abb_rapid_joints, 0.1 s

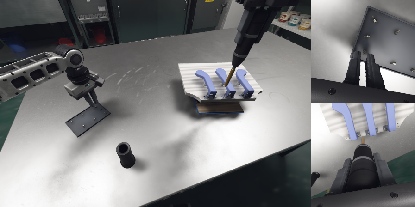R joints 115 48 -94 86 106 -106 41, 469 -271 1066, -1 0 -100, -4 -100 0, 37. L joints 70 37 -77 75 75 -86 89, 529 225 792, 1 -2 -100, -79 62 -2, 11. Torso joints 350. Base. Head -4 48. Camera 119 -6 1221, 67 -5 -74, -7 -100 0
T_ROB_R: MoveAbsJ [115.0,48.1,-93.9,85.8,105.9,-105.8,41.2], vmax, fine, tool0;
T_ROB_R: g_MoveTo 36.6;
T_ROB_L: MoveAbsJ [70.3,37.0,-77.2,75.2,75.4,-85.7,88.7], vmax, fine, tool0;
T_ROB_L: g_MoveTo 10.6;
Set_torso [349.5];
Set_base [0.0,0.0,0.0];
Set_head [-4.1,48.0];

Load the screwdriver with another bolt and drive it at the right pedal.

T_ROB_R: MoveAbsJ [113.7,50.3,-95.9,88.1,104.5,-102.9,40.4], vmax, fine, tool0;
T_ROB_R: g_MoveTo 26.6;
T_ROB_L: MoveAbsJ [70.6,36.7,-78.0,74.6,74.3,-86.0,87.9], vmax, fine, tool0;
Set_base [-0.1,0.0,0.0];
Set_head [-4.2,48.0];
